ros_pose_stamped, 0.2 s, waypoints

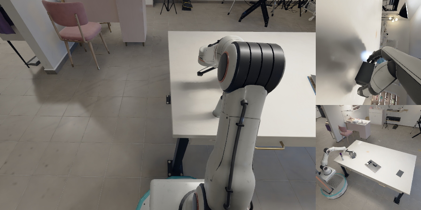R 630 -311 35, -48 -67 -57, 81 -58 0, 110, tips 21 1 176, 34 132 178, 9 133 178, -14 57 94, -31 56 84. Base. Head 0 50. Camera 19 156 592, 64 0 -77, 0 -100 0
pose: {position: {x: 0.6302, y: -0.3112, z: 0.0350}, orientation: {x: 0.789, y: 0.407, z: -0.411, w: 0.210}}
gripper: {position: 0.1098}
thumb: {thumb_x: 0.0212, thumb_y: 0.0012, thumb_z: 0.1764}
index: {index_x: 0.0337, index_y: 0.1319, index_z: 0.1779}
middle: {middle_x: 0.0089, middle_y: 0.1326, middle_z: 0.1781}
ring: {ring_x: -0.0142, ring_y: 0.0568, ring_z: 0.0937}
little: {little_x: -0.0306, little_y: 0.0557, little_z: 0.0844}
base: {forward: 0.0000, left: 0.0000, turn_left: 0.000}
head: {pan: 0.000, tilt: 0.874}

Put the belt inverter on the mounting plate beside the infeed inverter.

pose: {position: {x: 0.6315, y: -0.3098, z: 0.0352}, orientation: {x: 0.789, y: 0.407, z: -0.411, w: 0.210}}
gripper: {position: 0.0998}
thumb: {thumb_x: 0.0213, thumb_y: 0.0069, thumb_z: 0.1764}
index: {index_x: 0.0337, index_y: 0.1261, index_z: 0.1779}
middle: {middle_x: 0.0089, middle_y: 0.1274, middle_z: 0.1781}
ring: {ring_x: -0.0142, ring_y: 0.0568, ring_z: 0.0943}
little: {little_x: -0.0299, little_y: 0.0559, little_z: 0.0838}
base: {forward: 0.0000, left: 0.0003, turn_left: 0.000}
head: {pan: 0.012, tilt: 0.882}
